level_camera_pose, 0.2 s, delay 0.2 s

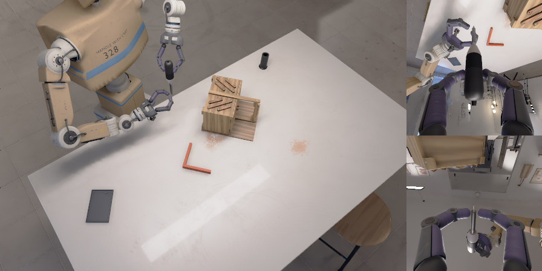R -142 1167 982, 83 -22 51, -52 -1 85, 12, tips 0 -14 130, 0 14 131. L -135 1008 988, -11 80 -59, 99 2 -16, 28, tips 0 22 145, 0 -23 146. Base. Camera 2135, 0 84 55, 100 0 0
R464792495583478551448499585012t500500500i500500500 L466752497489580441599502484028t500500500i500500500 B500500500

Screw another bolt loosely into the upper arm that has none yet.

R456797480584499554450459576000t500504499i500494497 L472752497490580441599502487013t500473488i500541478
